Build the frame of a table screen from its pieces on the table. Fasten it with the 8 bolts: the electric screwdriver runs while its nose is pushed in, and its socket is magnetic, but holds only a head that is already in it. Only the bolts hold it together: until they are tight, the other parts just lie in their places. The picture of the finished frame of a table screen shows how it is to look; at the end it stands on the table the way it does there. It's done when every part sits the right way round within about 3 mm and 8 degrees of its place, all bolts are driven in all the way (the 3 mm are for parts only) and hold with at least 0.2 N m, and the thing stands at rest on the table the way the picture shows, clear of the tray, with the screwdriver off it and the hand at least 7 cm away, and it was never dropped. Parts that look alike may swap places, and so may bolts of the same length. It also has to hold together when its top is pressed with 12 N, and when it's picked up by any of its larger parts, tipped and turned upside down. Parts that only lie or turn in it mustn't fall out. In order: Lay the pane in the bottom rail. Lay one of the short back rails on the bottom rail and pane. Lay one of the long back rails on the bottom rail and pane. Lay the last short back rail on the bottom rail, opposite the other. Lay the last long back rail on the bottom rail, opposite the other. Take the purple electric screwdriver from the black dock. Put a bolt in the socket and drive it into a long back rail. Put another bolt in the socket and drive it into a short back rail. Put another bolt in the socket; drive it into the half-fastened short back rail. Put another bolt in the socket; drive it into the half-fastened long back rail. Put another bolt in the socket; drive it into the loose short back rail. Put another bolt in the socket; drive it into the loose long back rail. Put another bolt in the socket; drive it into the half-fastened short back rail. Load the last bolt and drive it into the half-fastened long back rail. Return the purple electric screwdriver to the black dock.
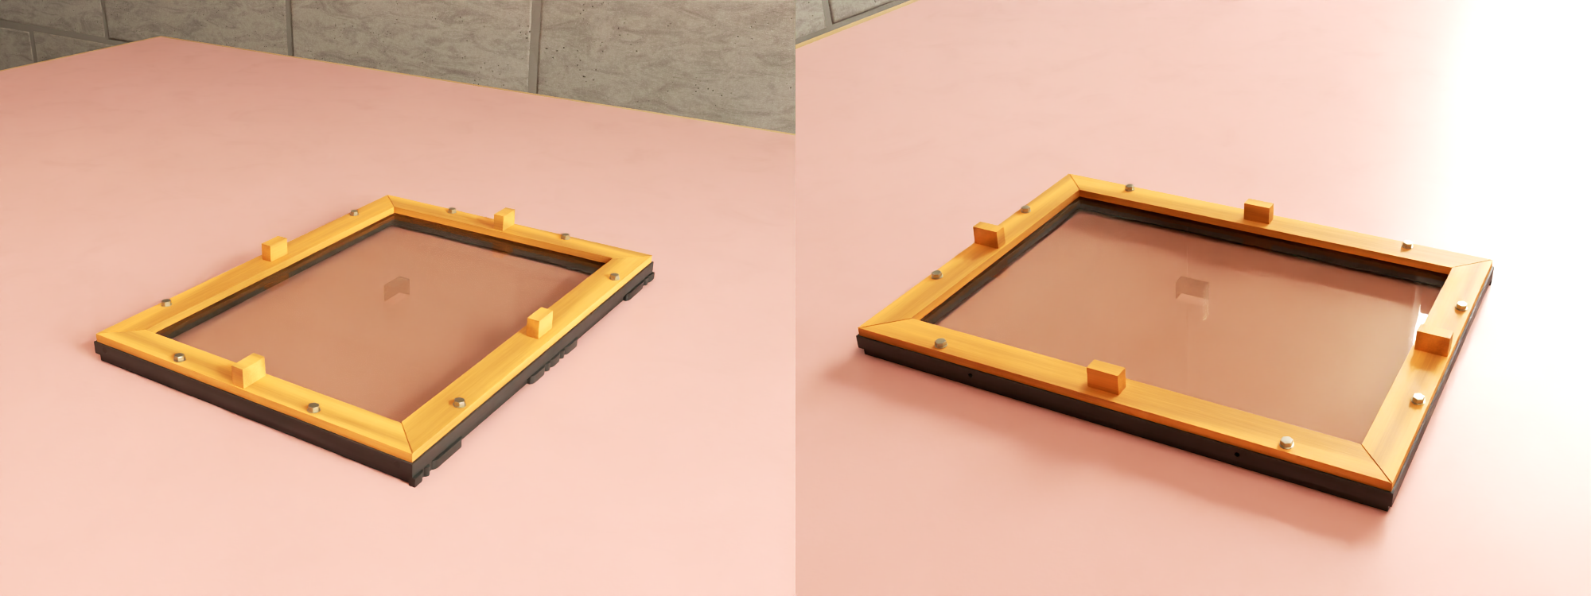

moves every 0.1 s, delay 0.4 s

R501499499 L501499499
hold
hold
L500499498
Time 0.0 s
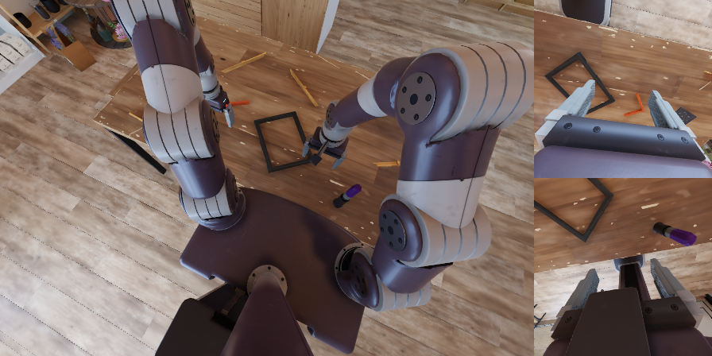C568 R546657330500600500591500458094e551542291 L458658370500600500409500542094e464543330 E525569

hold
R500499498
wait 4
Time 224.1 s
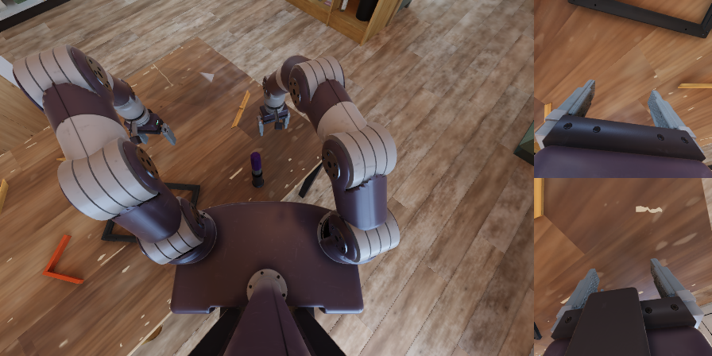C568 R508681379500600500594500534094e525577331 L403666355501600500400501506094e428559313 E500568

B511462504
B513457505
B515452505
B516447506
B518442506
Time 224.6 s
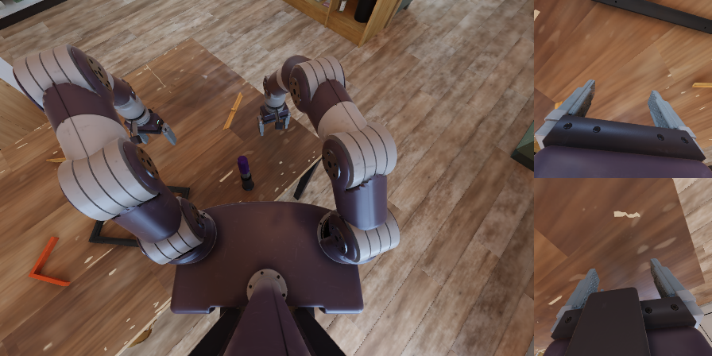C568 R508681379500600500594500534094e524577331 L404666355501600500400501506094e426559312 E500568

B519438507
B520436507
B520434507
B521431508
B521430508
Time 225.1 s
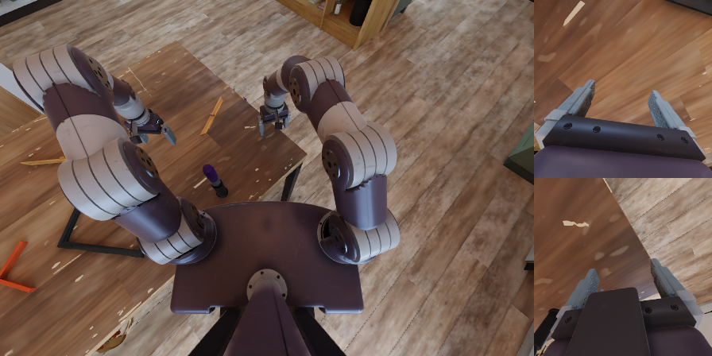C568 R508681379500600500594500534094e523577330 L403666355501600500400501506094e425559312 E500568

B522430508
B522430508
B521430508
B520432507
B520435507
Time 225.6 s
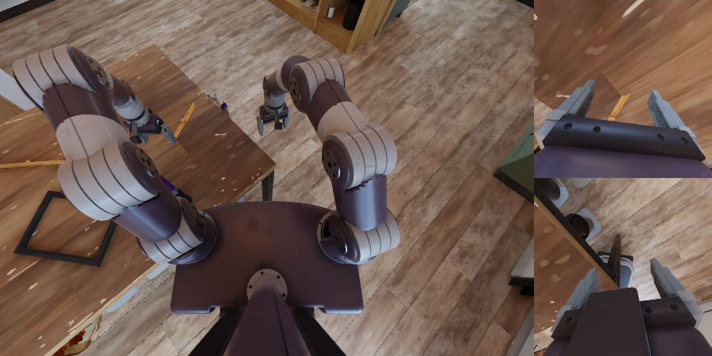C568 R507681379500600500594500534094e522577330 L403666355501600500400501506094e424559312 E500568

B519438507
B518441507
B517445506
B516450506
B514455505
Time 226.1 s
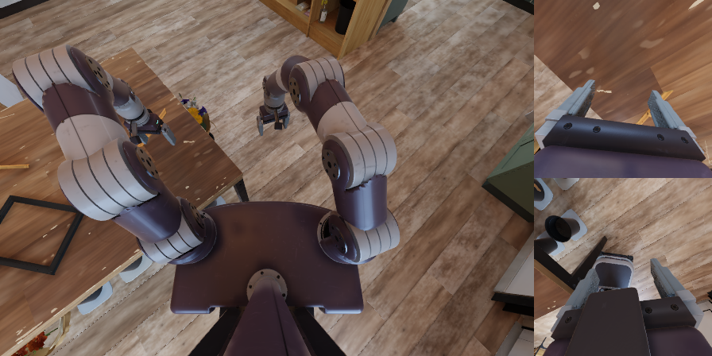C568 R507681379500600500594500534094e522577330 L403666355501600500400501505094e424559312 E500568

B512461504
B510467504
L499499499500501500500 B508473503
B506479502
L500500499500500500500 B504486502
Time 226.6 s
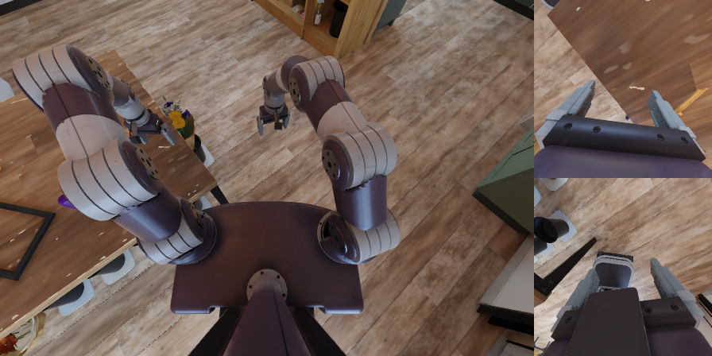C568 R507681379500600500594500534094e523577330 L403666355501600500400501505094e425559312 E500568

B502493501
B504497503
B510496509
B520492518
B531489527
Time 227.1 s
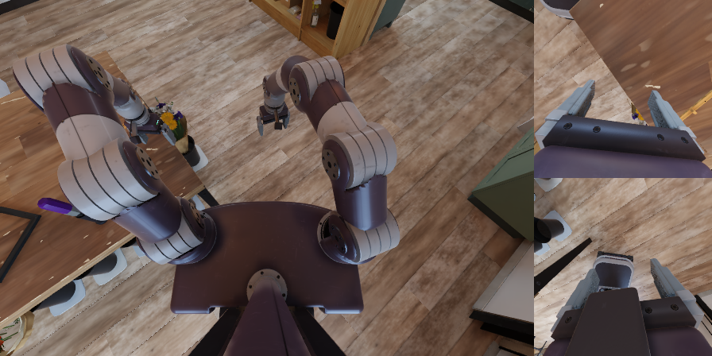C568 R507681379500600500594500534094e524577331 L403666355500600500400500506094e426559312 E500568

B541486535
B549483542
B555481547
B559480552
L500499499 B563479555
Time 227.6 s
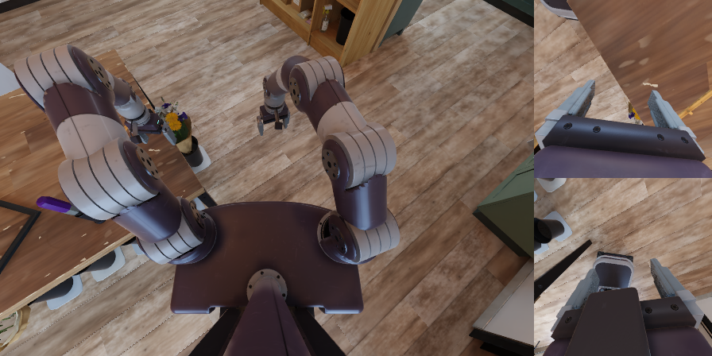C567 R508681380500600500594500534094e526577330 L403666356501600500400501506094e428559313 E500568

B565478556
B564479555
B561480552
B556481549
B550482544
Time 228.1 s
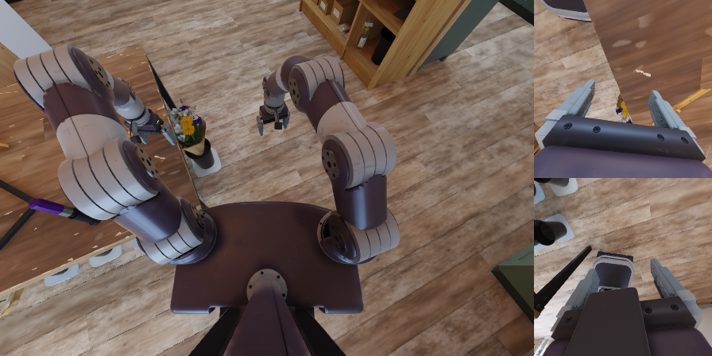C568 R507681380500600500594500534094e525577328 L403666355501600500400501506094e427559311 E500568

B543485537
B534488529
B524491521
B513495512
B506499505
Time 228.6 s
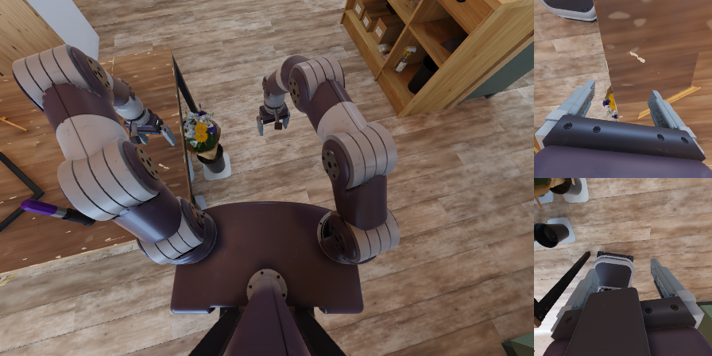C568 R507681379500600500594500534094e525576328 L403666354501600500400501506094e427559310 E500568

B508501502
B517501503
B527502505
B536503508
B545504510
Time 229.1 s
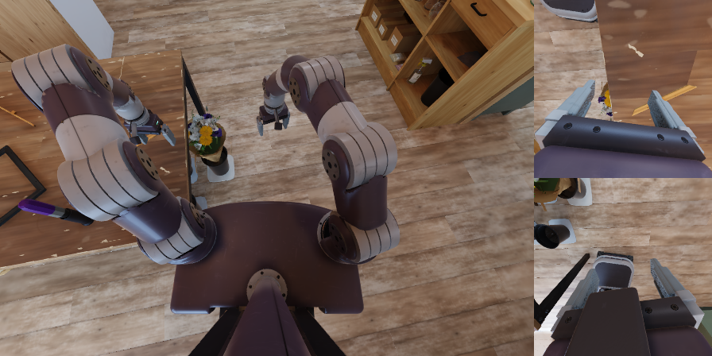C568 R507681379500600500594500534094e525576330 L403666354501600500400501506094e427559312 E500568

B551505511
B557506512
B561506514
B563506514
B564506514
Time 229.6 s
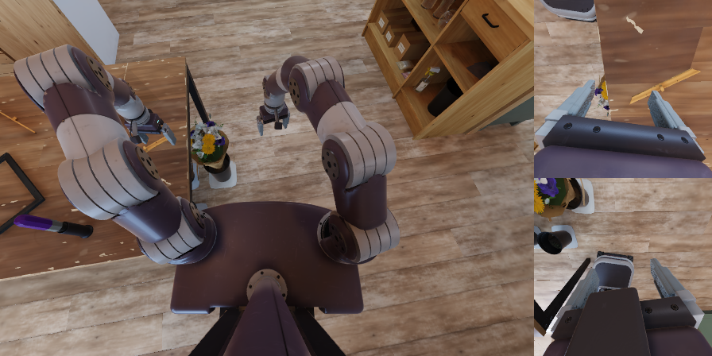C568 R507681380500600500594500534094e526577329 L403666355501600500400501506094e428559311 E500568

B563506514
B560506514
B556505513
B551504511
B545504509
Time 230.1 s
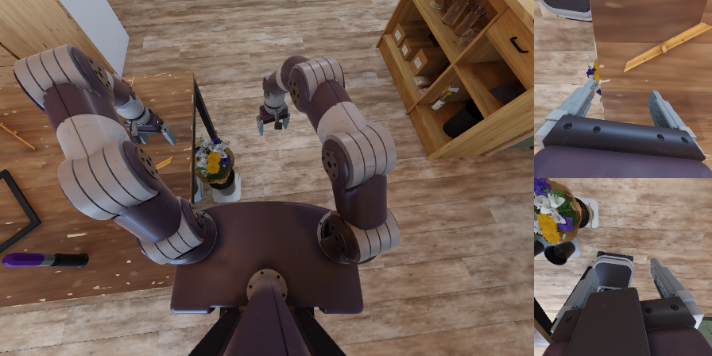C568 R507681379500600500594500534094e526577327 L403666355501600500400501506094e428559309 E500568

B536504508
B527503506
B518501504
hold
B502500501
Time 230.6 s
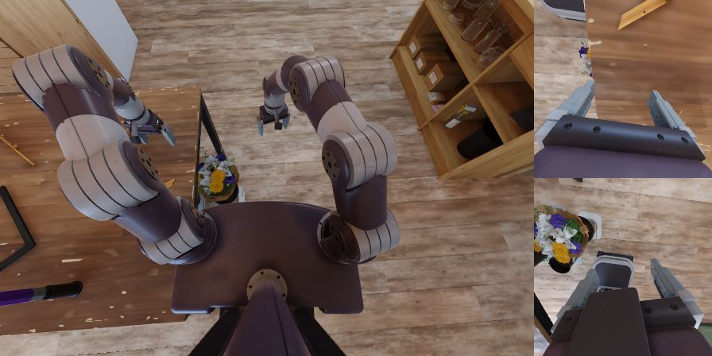C568 R507681379500600500594500534094e526576328 L403666354501600499400501506094e428559310 E500568

hold
B502500500
B503500500
B504501501
B505501501
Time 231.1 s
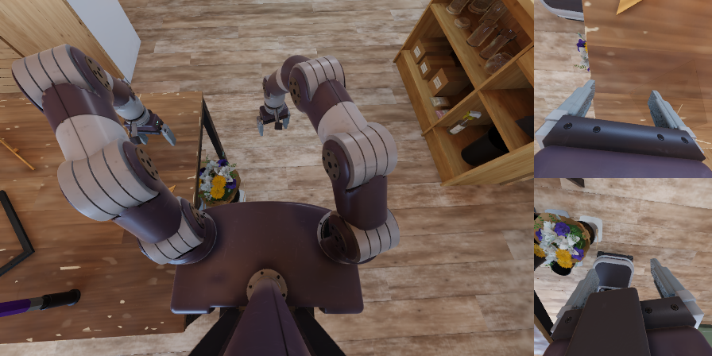C568 R507681379500600500594500534094e525576331 L403666355501600500400501506094e427559312 E500568

B506500501
B507500502
B508501502
B508501502
B509501502
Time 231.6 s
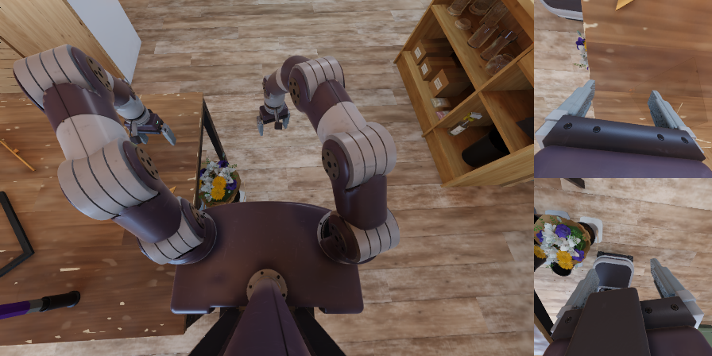C568 R507681379500600500594500534094e525577331 L403666355501600500400501506094e428559312 E500568

B510501502
L501498499 B510501502
B510501502
B510501502
B511501503
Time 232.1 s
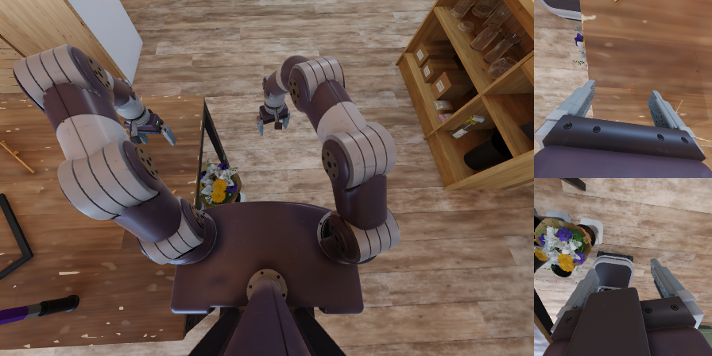C568 R507681379500600500594500534094e525577331 L403666355501600500400501506094e428559312 E500568

B511501503
B511501502
B511500502
B511500502
B510501502
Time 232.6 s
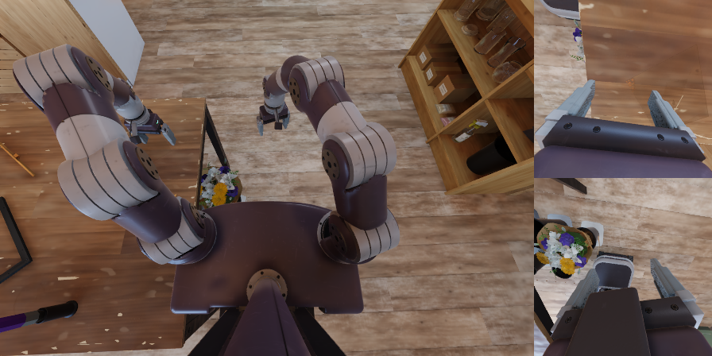C568 R507681379500600500594500534094e525577331 L403666355501600500400501506094e428559312 E500568

B510501502
B510501503
B509501502
B508501502
B508501502
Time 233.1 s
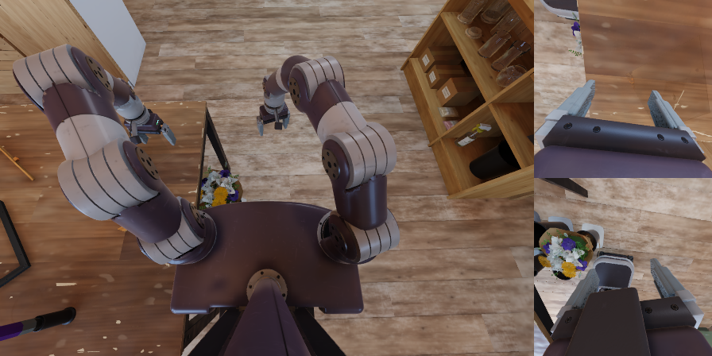C568 R507681379500600500594500534094e525577330 L403666355501600500400501506094e427559312 E500568

B507500502
B506500501
B505501501
B504501501
B504500501
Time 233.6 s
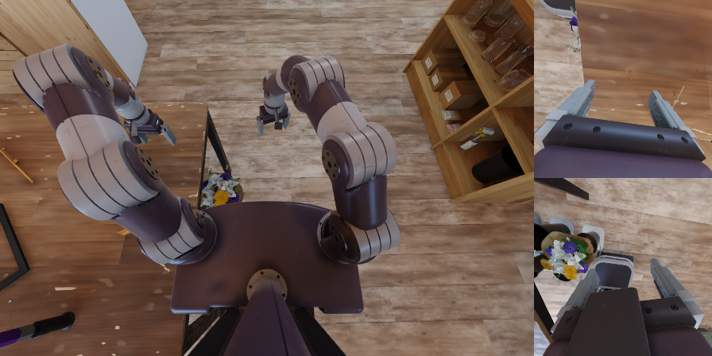C568 R507681379500600500594500534094e525577331 L403666355501600500400501506094e428559312 E500568

hold
B502500500
hold
hold
hold
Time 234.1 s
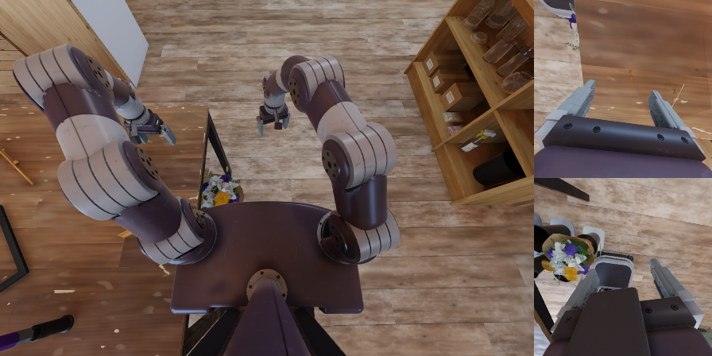C568 R507681379500600500594500534094e526577331 L403666355501600500400501506094e428559312 E500568

hold
hold
hold
hold
hold
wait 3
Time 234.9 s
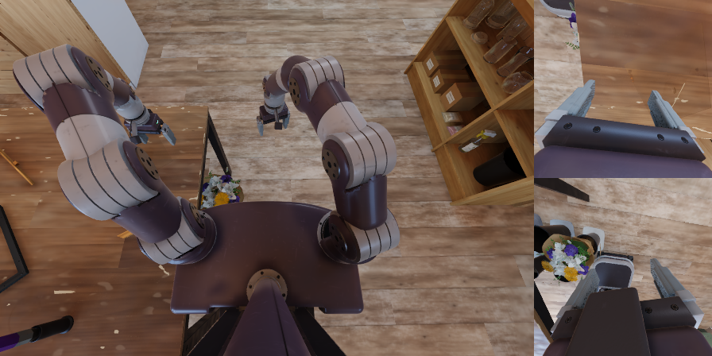C568 R507681379500600500594500534094e525577331 L403666355501600500400501506094e428559313 E500568

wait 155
L499500499500501500460
L496501500500503500460
L490504502500507500460
L482508505500512500489
L474513507500516500500
L468517507501520501500
L464519507501523501500
L463520506501525501500
L462520506501525501500
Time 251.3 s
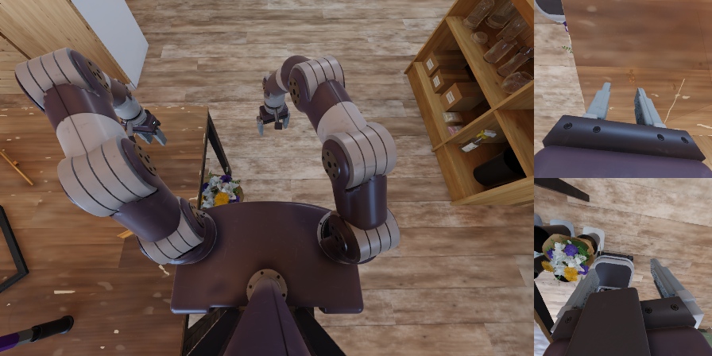C568 R507681379500600500594500534094e525577331 L398668356501600499401501516044e424562314 E500568

L462519506501525501500
L463517507501523501500
L467515507501520501500
L474511506501516501500
L483507504501511501500
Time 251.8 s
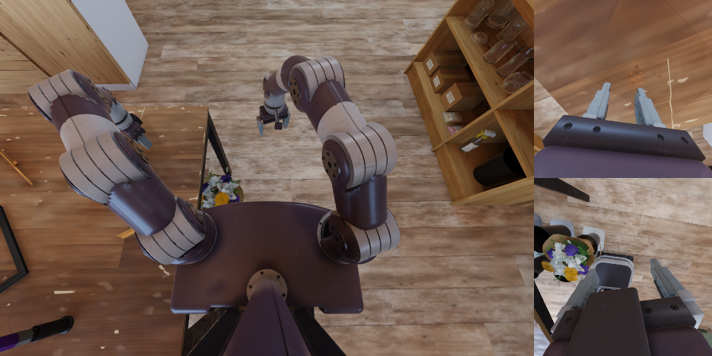C568 R507681379500600500594500534094e525577331 L379679360501600499417501555044e412576319 E500568

L490503502500507501500
hold
hold
L501499499501500501500
L501499499
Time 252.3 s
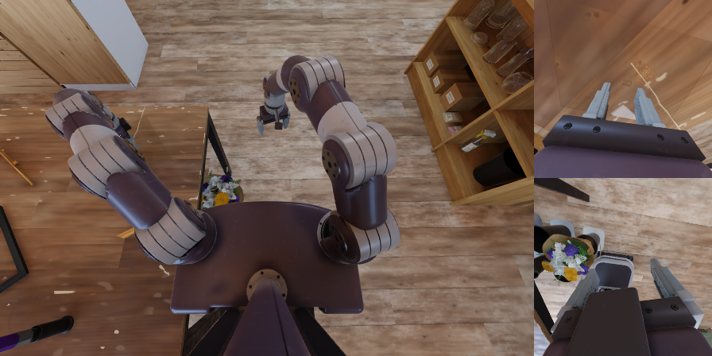C568 R508681379500600500594500534094e526577331 L364687363502600500440501580044e404592320 E500568

hold
hold
hold
hold
hold
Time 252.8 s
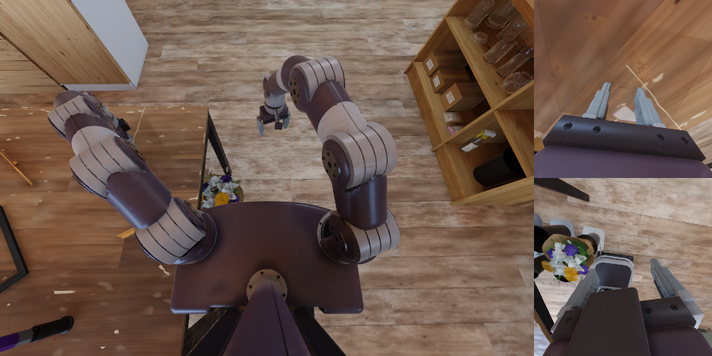C568 R508681379500600500594500534094e526577331 L363687364500600500442500581044e403593321 E500568

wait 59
L501501499
L501504499
L500507499
L500509500
L501509500500500501500
L501509500
L501507499
L501505499
L501503499
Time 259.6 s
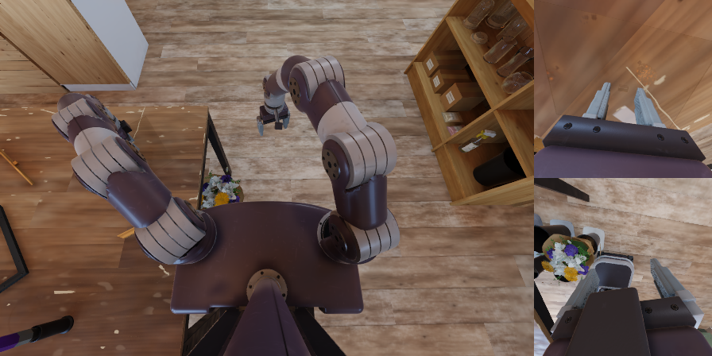C568 R508681379500600500594500534094e526577331 L362690364501600500442500581044e403596321 E500568

L501501499
hold
hold
L500498499500499500460
L500498499500499500460
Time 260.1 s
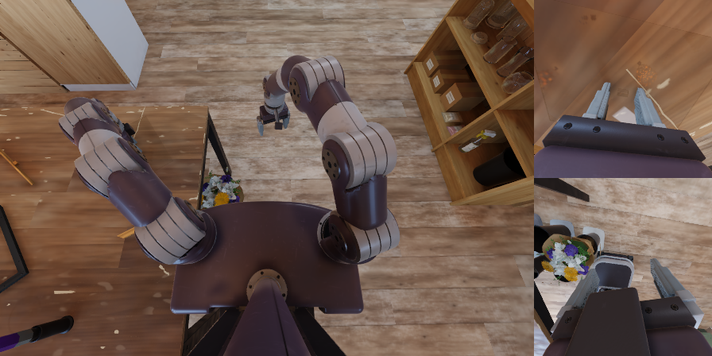C568 R508681379500600500594500534094e526577331 L363695364500600500442500581044e403599322 E500568

L501499499500500500474
hold
hold
hold
hold
